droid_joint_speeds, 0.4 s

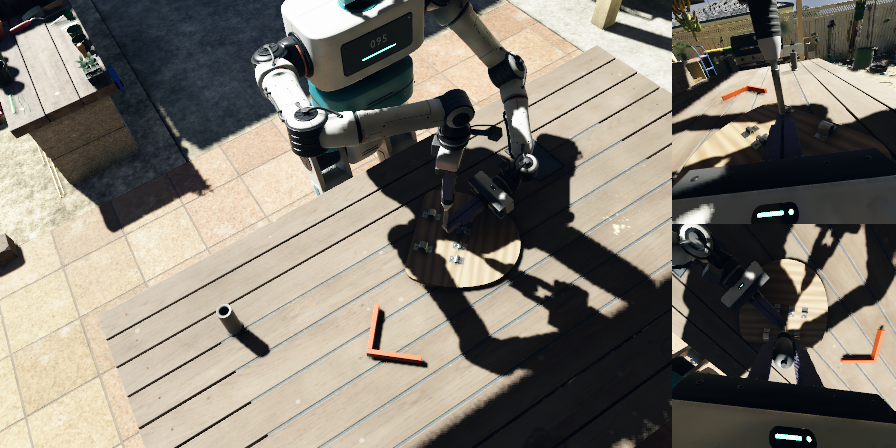R joints 102 14 -95 84 -79 89 30, 477 -28 223, 0 0 -100, 63 -78 0, 31. L joints 35 28 -56 69 -52 56 -98, 474 -19 49, 0 -97 -25, -100 0 0, 2. Torso joints 360. Base. Camera 1113 -584 1287, -54 21 -81, 51 85 -12

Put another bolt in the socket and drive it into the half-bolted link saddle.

[0.06, 0.01, -0.09, 0.00, 0.07, -0.06, 1.81, 0.83, 0.00, 0.00, 0.00, 0.00, 0.00, 0.00, 0.00, 1.00, 0.000, 0.000, 0.000, 0.000]
